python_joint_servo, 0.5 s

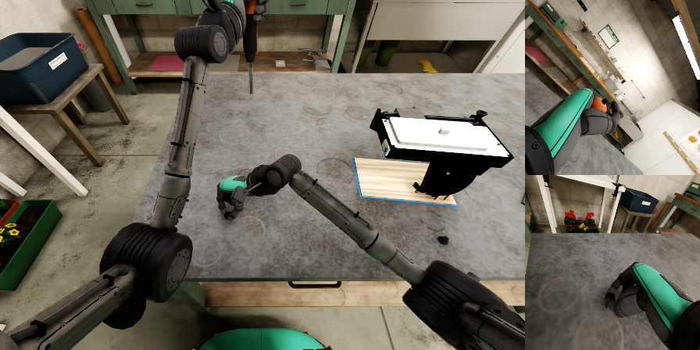R joints 35 16 -48 96 49 -64 5, 433 85 23, -26 23 -94, 67 74 0, 3, tips 15 34 124, 16 60 125, 7 45 65, -10 42 57, -22 41 52. L joints 47 -11 -13 92 16 -37 78, 681 -40 439, 45 -89 8, -89 -46 -9, 0, tips 36 -63 103, 20 -36 70, 6 -35 70, -9 -32 64, -22 -32 60. Torso joints 243. Base. Camera 137 -1 531, 64 -1 -77, -1 -100 0
right.servo_j([0.605, 0.284, -0.833, 1.672, 0.847, -1.120, 0.093])
right.gripper.move(0.003)
right.move_thumb(0.015, 0.034, 0.124)
right.move_index(0.016, 0.060, 0.125)
right.move_middle(0.007, 0.045, 0.065)
right.move_ring(-0.010, 0.042, 0.057)
right.move_little(-0.022, 0.041, 0.052)
left.servo_j([0.822, -0.184, -0.226, 1.597, 0.274, -0.640, 1.355])
left.gripper.move(0.000)
left.move_thumb(0.036, -0.063, 0.103)
left.move_index(0.020, -0.036, 0.070)
left.move_middle(0.006, -0.035, 0.070)
left.move_ring(-0.009, -0.032, 0.064)
left.move_little(-0.022, -0.032, 0.060)
torso.move(0.243)
base.move(0.000, 0.000, 0.000)

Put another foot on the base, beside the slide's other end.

right.servo_j([0.682, 0.202, -1.188, 1.792, 0.030, -1.325, 0.305])
right.gripper.move(0.000)
right.move_thumb(0.015, 0.041, 0.122)
right.move_index(0.017, 0.053, 0.123)
right.move_ring(-0.010, 0.043, 0.057)
right.move_little(-0.021, 0.041, 0.052)
left.servo_j([0.824, -0.183, -0.227, 1.599, 0.272, -0.649, 1.355])
left.move_thumb(0.034, -0.065, 0.102)
left.move_index(0.022, -0.046, 0.056)
left.move_middle(0.006, -0.043, 0.057)
left.move_ring(-0.010, -0.045, 0.055)
left.move_little(-0.022, -0.040, 0.050)
